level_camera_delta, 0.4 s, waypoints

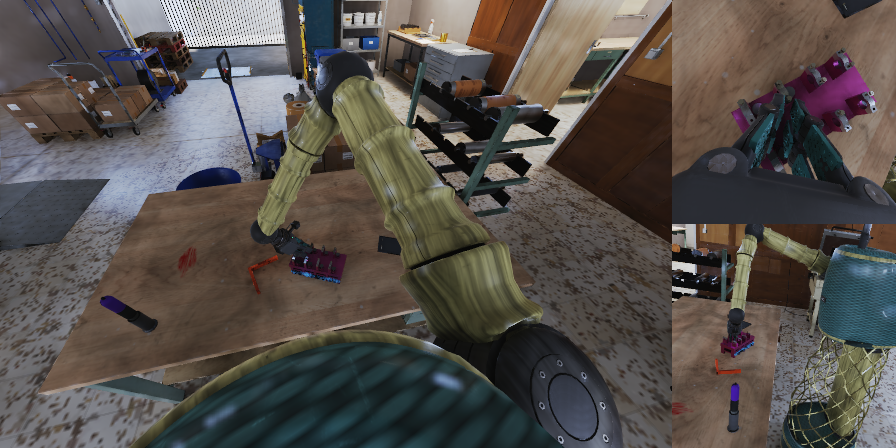R -129 745 548, 46 84 28, 52 0 -85, 12. Base. Head -27 47. Camera 1615, 0 73 68, 100 0 0

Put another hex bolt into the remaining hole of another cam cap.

R502482501499500501500 B500500500
